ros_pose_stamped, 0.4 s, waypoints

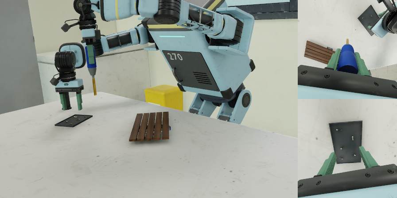R 634 -160 64, -1 -1 -100, 58 -81 0, 63. L 602 2 275, 0 0 -100, -50 -87 0, 36. Base. Camera 1299 1245 453, -59 -77 -24, -78 63 -8
right_pose: {position: {x: 0.6338, y: -0.1600, z: 0.0643}, orientation: {x: 0.952, y: 0.305, z: -0.004, w: 0.003}}
right_gripper: {position: 0.0627}
left_pose: {position: {x: 0.6020, y: 0.0020, z: 0.2747}, orientation: {x: 0.966, y: -0.260, z: 0.001, w: 0.001}}
left_gripper: {position: 0.0359}
base: {forward: 0.0000, left: 0.0000, turn_left: 0.000}

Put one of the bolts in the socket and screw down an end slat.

right_pose: {position: {x: 0.6299, y: -0.1543, z: 0.0569}, orientation: {x: 1.000, y: -0.029, z: -0.001, w: 0.002}}
right_gripper: {position: 0.0101}
left_pose: {position: {x: 0.6016, y: 0.0019, z: 0.2762}, orientation: {x: 0.966, y: -0.260, z: 0.002, w: 0.001}}
left_gripper: {position: 0.0001}
base: {forward: 0.0000, left: -0.0001, turn_left: 0.000}
